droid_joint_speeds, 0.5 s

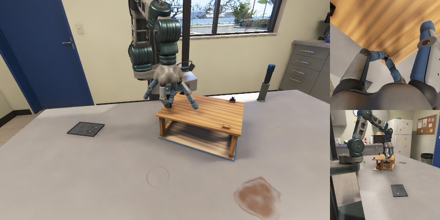R joints 62 -78 14 108 0 58 50, 484 -45 163, 0 0 -100, 83 -56 0, 11, tips 0 -15 157, 112 0 148, 0 15 157, -112 0 148. Torso joints 550. Base. Camera 1024 -125 448, -86 10 -51, 14 99 -4

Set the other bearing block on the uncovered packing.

[-0.44, 0.30, 0.26, -0.57, -0.01, 0.30, 0.16, 1.00, 0.000, 0.000, 0.000, 0.000, 0.000, 0.000, 0.000, 0.000, 0.000, 0.000, 0.000, 0.000, 0.000, 0.000, 0.000, 0.000]
